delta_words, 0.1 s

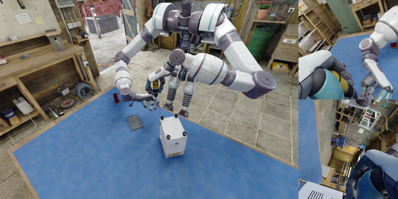R 15 671 709, 56 20 -80, 83 -13 55, 0, tips 24 51 133, 28 65 134, 9 55 82. L 14 523 716, -1 100 0, 99 1 16, 27, tips 23 -32 153, 34 -78 155, 10 -81 154. Base. Camera 843, -3 64 77, 100 5 0

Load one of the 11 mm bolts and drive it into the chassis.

R right 0 open 1t500501500i500499499m500500500 L up 1 close 15t501471491i497513496m499516493 B500500500
